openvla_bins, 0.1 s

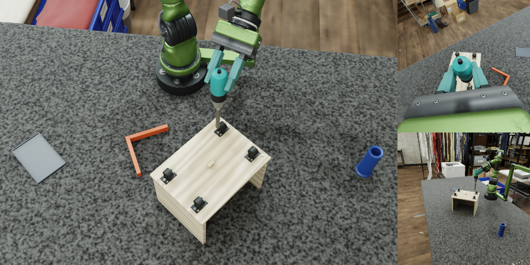R 45 -109 922, -37 92 12, -88 -39 27, 37. Camera 1108, -1 -53 -85

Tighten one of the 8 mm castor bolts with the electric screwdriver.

128 131 133 128 128 128 74
